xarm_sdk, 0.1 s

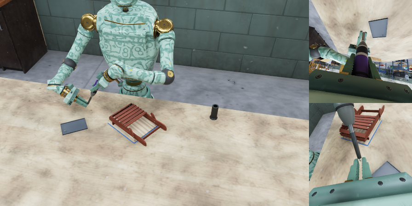R 479 -158 105, -6 80 -60, 100 8 0, 9. L 473 -90 236, 6 -75 -66, 100 8 0, 32. Base. Camera 1659 533 1214, -74 -17 -65, -22 98 0
right.set_servo_cartesian([478.7, -158.2, 104.6, 179.9, -53.5, 94.7])
right.set_gripper_position(73)
left.set_servo_cartesian([473.0, -89.9, 235.7, 179.7, 48.7, 94.2])
left.set_gripper_position(245)
base.move(0.0, 0.0, 0.0)

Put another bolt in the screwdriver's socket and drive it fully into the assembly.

right.set_servo_cartesian([479.7, -169.7, 111.2, 180.2, -52.7, 94.5])
right.set_gripper_position(129)
left.set_servo_cartesian([472.8, -89.6, 236.4, 179.8, 48.7, 94.3])
left.set_gripper_position(4)
